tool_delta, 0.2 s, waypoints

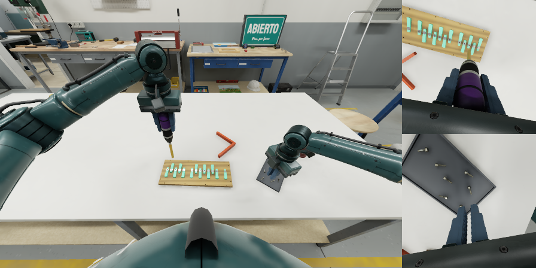R 286 497 307, -3 100 0, 30 1 -95, 8. L -114 289 355, 0 100 2, -100 0 0, 32. Base. Head 0 42. Camera 554, 0 67 74, 100 0 0

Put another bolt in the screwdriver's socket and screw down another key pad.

R511506508498504486501 L500500499500500500468 B500500500
